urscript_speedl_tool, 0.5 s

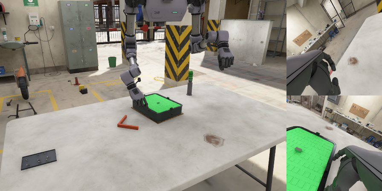R -10 574 1259, 17 98 12, 52 1 -86, 54, tips 14 0 125, 25 94 126, 5 44 74, -11 40 66, -27 38 60. L 471 321 1222, 0 100 -9, 2 9 100, 8, tips 16 -30 109, 22 -63 109, 5 -44 74, -11 -40 66, -27 -38 60. Base. Camera 641, 0 37 93, 100 1 0

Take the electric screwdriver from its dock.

speedl(in_tool([-0.008, 0.000, -0.021, 0.00, 0.00, 0.00]), a=5) # right
rq_move(97) # right
set_thumb([0.002, -0.008, 0.000]) # right
set_index([0.001, 0.006, 0.000]) # right
set_middle([0.000, 0.000, 0.000]) # right
set_ring([0.000, 0.000, 0.000]) # right
set_little([0.000, 0.000, 0.000]) # right
speedl(in_tool([0.000, 0.000, 0.000, 0.00, 0.00, 0.00]), a=5) # left
rq_move(233) # left
set_thumb([0.000, 0.000, 0.000]) # left
set_index([0.000, 0.000, 0.000]) # left
set_middle([0.000, 0.000, 0.000]) # left
set_ring([0.000, 0.000, 0.000]) # left
set_little([0.000, 0.000, 0.000]) # left
set_base([0.000, 0.000, 0.000])
